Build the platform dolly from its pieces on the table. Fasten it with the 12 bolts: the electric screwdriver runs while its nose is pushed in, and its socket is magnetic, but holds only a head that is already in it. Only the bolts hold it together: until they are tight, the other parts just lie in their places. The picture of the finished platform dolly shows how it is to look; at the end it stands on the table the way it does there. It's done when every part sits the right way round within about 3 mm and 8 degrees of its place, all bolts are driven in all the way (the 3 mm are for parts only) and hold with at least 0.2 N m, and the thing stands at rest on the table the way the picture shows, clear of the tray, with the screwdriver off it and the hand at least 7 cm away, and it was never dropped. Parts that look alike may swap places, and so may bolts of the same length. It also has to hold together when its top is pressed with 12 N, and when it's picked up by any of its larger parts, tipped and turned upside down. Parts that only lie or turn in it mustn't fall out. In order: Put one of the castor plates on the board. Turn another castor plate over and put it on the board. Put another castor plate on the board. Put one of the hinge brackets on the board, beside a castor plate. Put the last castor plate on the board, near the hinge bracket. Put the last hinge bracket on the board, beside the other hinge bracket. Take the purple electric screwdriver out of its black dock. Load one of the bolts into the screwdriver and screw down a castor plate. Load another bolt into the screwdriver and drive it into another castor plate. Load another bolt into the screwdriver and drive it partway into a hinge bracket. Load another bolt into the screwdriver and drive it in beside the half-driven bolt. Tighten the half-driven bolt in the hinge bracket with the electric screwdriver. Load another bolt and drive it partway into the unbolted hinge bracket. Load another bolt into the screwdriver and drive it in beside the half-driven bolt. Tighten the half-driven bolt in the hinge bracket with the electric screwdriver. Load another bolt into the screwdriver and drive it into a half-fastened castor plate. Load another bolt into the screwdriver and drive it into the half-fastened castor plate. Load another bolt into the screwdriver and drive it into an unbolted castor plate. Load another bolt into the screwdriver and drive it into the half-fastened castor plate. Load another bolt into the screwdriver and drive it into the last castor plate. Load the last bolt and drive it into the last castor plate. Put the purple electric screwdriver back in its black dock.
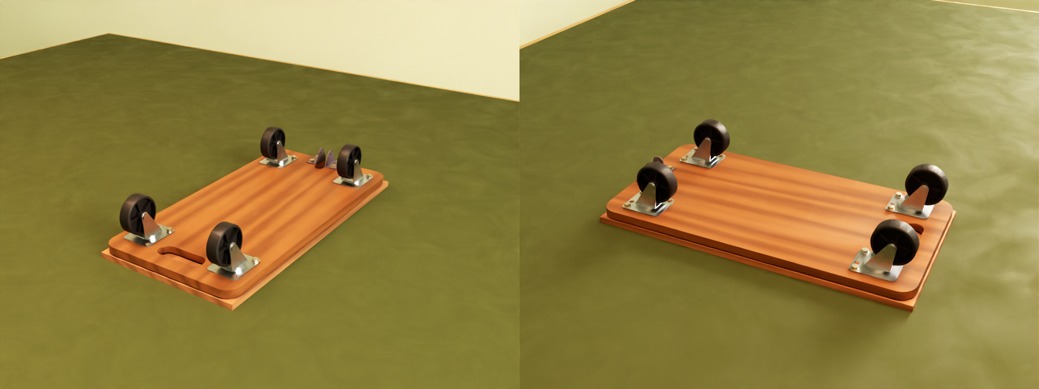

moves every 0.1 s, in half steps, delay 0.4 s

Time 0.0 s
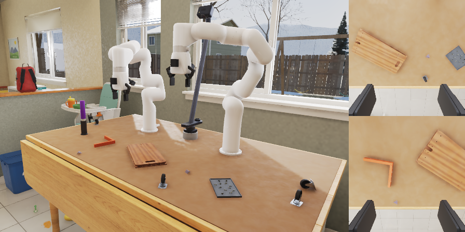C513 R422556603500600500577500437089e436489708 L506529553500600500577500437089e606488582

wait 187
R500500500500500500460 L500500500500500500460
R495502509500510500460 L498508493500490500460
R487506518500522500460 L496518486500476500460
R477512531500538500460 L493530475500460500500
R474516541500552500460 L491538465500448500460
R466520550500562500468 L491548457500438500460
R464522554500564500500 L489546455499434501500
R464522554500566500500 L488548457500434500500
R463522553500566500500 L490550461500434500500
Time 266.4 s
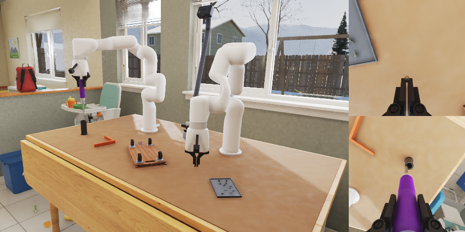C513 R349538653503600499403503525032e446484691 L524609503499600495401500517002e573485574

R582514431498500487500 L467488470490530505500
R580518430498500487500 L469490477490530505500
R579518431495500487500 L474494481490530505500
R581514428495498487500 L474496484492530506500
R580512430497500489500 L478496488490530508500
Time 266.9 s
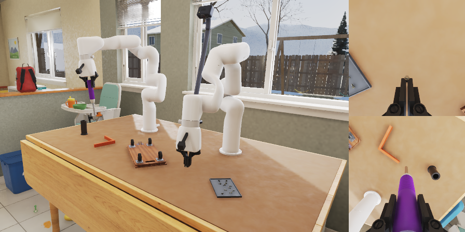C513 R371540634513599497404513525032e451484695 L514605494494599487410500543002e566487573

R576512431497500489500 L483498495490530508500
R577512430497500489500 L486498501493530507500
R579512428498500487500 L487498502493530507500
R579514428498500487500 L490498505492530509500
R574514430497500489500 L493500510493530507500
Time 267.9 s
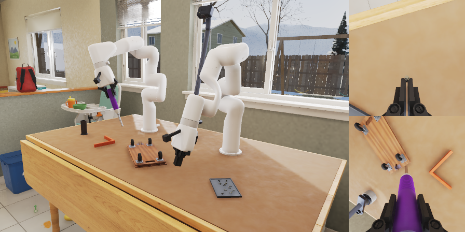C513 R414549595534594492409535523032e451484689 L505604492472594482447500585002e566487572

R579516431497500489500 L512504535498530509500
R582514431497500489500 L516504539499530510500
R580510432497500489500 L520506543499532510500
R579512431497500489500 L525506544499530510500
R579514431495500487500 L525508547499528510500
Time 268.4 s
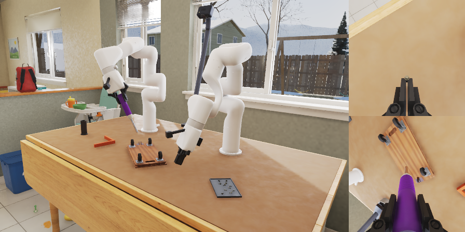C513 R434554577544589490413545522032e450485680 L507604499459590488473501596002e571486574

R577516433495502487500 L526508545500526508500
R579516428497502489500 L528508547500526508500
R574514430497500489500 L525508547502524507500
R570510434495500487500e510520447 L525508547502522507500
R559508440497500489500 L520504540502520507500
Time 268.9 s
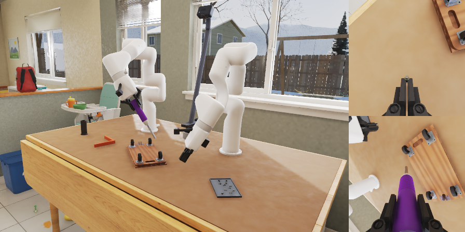C513 R456558558553584487419555521032e450487668 L513606511449586499499501600002e579484578

R554508444495500490500 L517502535503518506500
R539508457 L507498528502514504500
R527504473498500496500 L502494521500510503500
R516498482 L495490514501508501500e519502506
R512500487 L489484506
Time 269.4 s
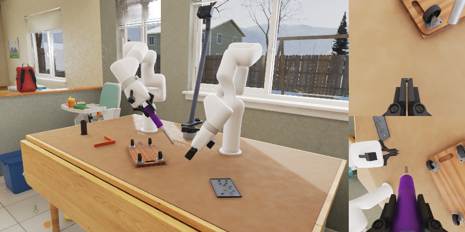C513 R474562541561578486424562519032e452493654 L519608522445583511519500598002e585484581

R512498489499500499500 L489486503
R508496491 L492490503
R504498493 L496494502
hold
hold
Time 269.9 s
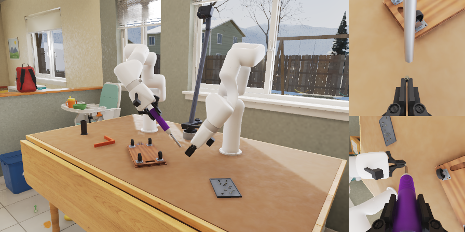C513 R480563536562577485425564519032e452496649 L518605526444582514525500597002e590484583

hold
hold
hold
hold
hold
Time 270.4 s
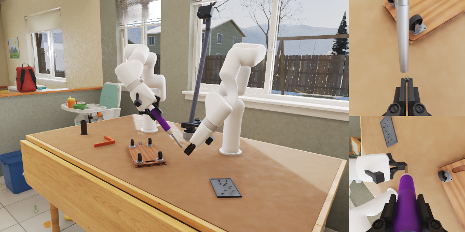C513 R480563535562577485425564519032e452496649 L518604526444582514525500597002e590484584

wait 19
L494496500
L490490499
L489486498
L493488499
L496490499
L497490500
L494492500
L494494500
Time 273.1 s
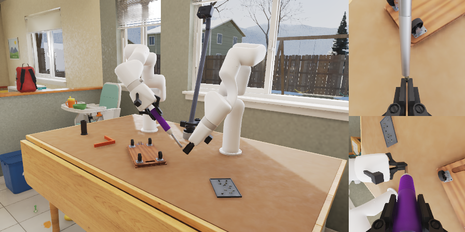C513 R480563535562577485425564519032e452496649 L516602526444582514525500597002e591484584

hold
L497496500
hold
hold
hold
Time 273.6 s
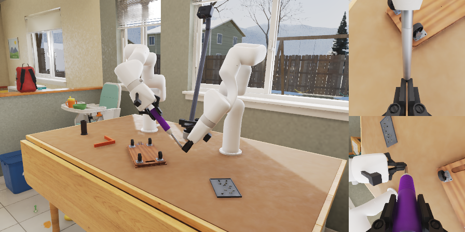C513 R480562535562577485425564519032e452496649 L515600526445582514525500597002e592485585

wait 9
R504500501496496499500
R504500501487486502500
R504500501476472505500 L500498500
R504500501465456509500
R503502500455444511500
R503500500447434514500
R503500503444430514500
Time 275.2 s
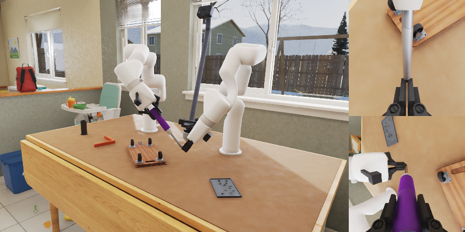C513 R480562535562577484423563509032e452496649 L515600526445582514525500597002e592485585

R503500503448436512500
R501500501455444511500
R501498501468460509500
R500498500482476505500
R500498500493490502500
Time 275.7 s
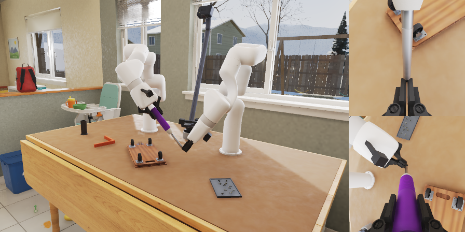C513 R480562535561578483431541440032e451495650 L515600526445582514525500597002e592485585

R500500500499496499500
hold
R500498500
hold
hold
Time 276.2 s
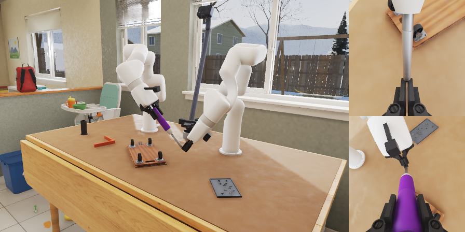C513 R481562535561577483448522418032e450495651 L515600526444582514525500597002e592485585

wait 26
L499502499500500500514
L499502499500500500506
R501498501501498499500 L500500500
hold
L506506500
L514520496
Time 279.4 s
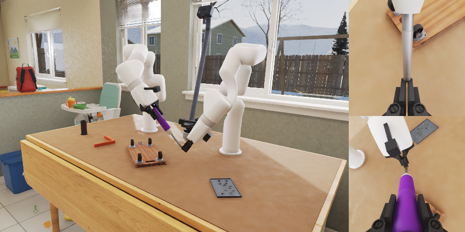C513 R481562535561577483448523417032e450495650 L514600526444582514525500597007e592485585

R497494506500504500500 L526532492499498499505
R495484520502512504500 L539536484498492496500
R493470537503522511500 L545528474498484490500
R490460559506532517500 L541506464496474480500
R485458576512540519500 L535488456497466473500
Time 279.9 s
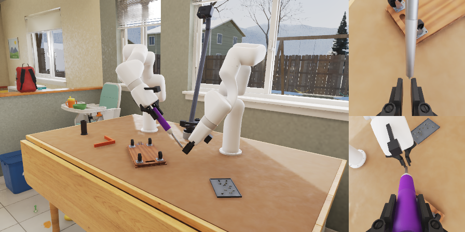C513 R481562536561578484448523418032e450495651 L517603525445582514524500597013e590484583

R476462586514544521500 L533484452497462470500
R476476589517544520500 L533488454500462470500
R477490590518546519500 L535488456503462470500
R479496586521546519500 L536490457503462470500
R477502585522546517500 L536496460506462470500
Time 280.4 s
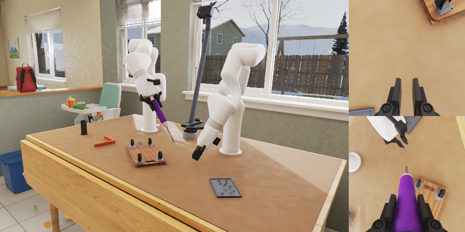C513 R477553552541587474422519440032e454486674 L528605515459591500499500600017e589484585

R476502592523546516500 L538500459510460471500
R479500592525544514500 L536502457511462473500
R480504593526544513500 L536502457513462474500
R482502592526542510500 L535500459514462475500
R484510586524538509500 L536500460517462475500
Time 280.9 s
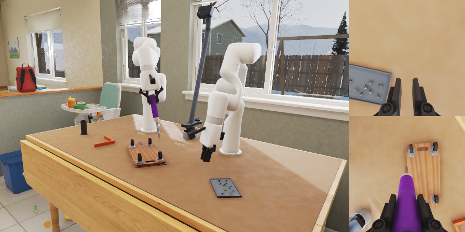C513 R471552576515597479402511482032e457484696 L538603503486599495464500593017e583484584

R486526569522530506500e501506523 L535502461519462476500
R490540547516520503500 L535504459520462478500
R493550529509512502500 L535508459522462479500
R498548511 L531510460523462480500
R500542503 L533514460525462482500
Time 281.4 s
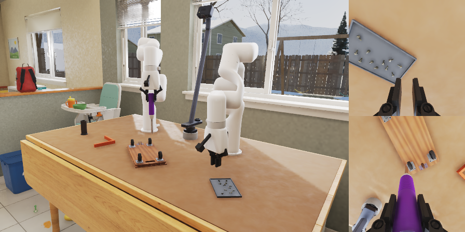C513 R467555599501600498402502519032e459486707 L548604492509599508433500574017e576486570

R500528500501500499500 L528520463523466486500
L523526472519472491500
R500500500 L515532481514482494500
L509536490
L501530499500498500500
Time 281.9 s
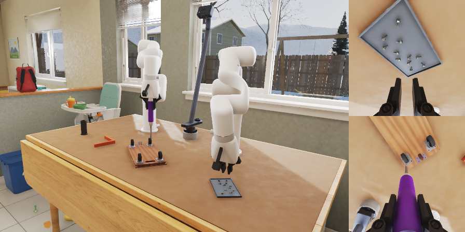C513 R466567603500600502403500524032e459486707 L557607481518592534411500546017e568495549

L500516500
hold
hold
hold
hold
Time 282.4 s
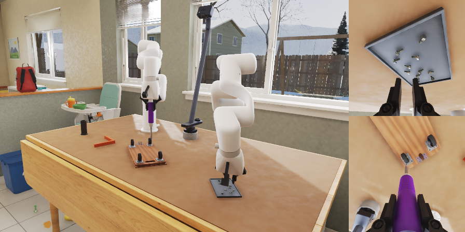C513 R466567603500600502403500524032e459486707 L559615479518589541408500538017e565501541

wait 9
R500502497
R500506494
R500508494
R497508494
R498506496
R498506496
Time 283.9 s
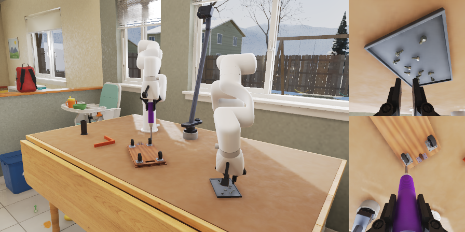C513 R466568602500600502403500524032e459486706 L559615479517589541408500538017e565501541

R500504497
R500504500
hold
hold
R501500499
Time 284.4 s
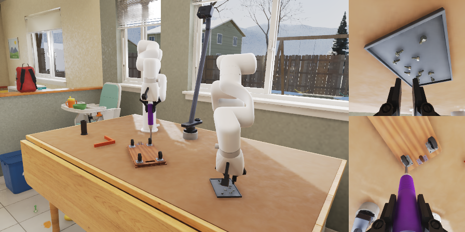C513 R465570601500600502403500524032e459486704 L559615479517589541408500538017e565501541

hold
R501502501
R500502503
R500502503
R500498500
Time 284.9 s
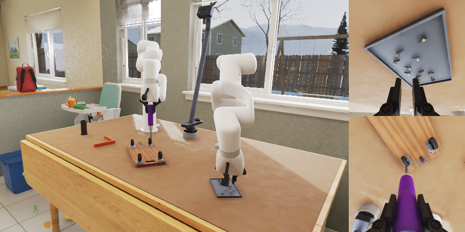C513 R465571601500600502403500525032e459486704 L559615479517589541408500538017e565501541

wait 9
R500498503
R499498504
R499500504
R500500503
hold
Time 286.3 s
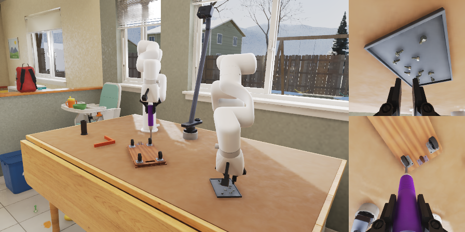C513 R466571601500600502403500525032e459486704 L559615479517589541408500538017e565501541

R501500501
hold
R497500500
R499500499
R500500497
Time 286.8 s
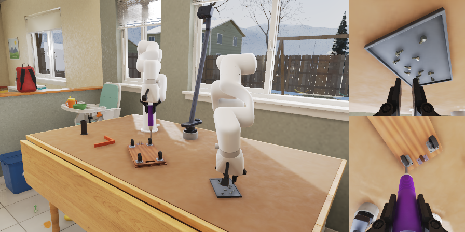C513 R466572602500600502403500525032e459486705 L559615479517589541408500538017e565501541

hold
R501500499
R503500500
hold
R501500501
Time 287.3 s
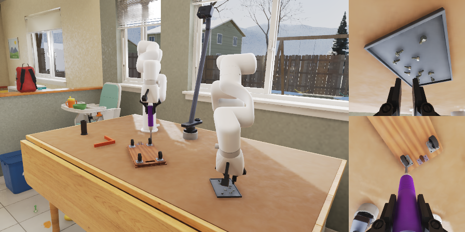C513 R465572602500600502403500525032e459486705 L559615479517589541408500538017e565501541

R499500501
hold
hold
hold
hold
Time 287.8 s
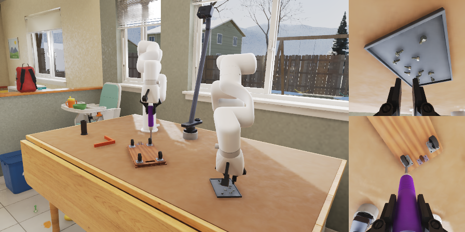C513 R466572602500600502403500524032e459486705 L559615479517589541408500538017e565501541

Re511500499
hold
hold
hold
hold
hold
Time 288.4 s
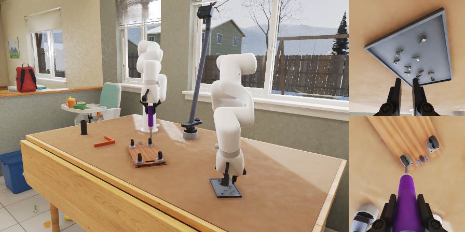C513 R466572602500600502403500524032e461486705 L559615479517589541408500538017e565501541

hold
R500502500
R500504500
R500506500
R500508503
R500508503
R500508503
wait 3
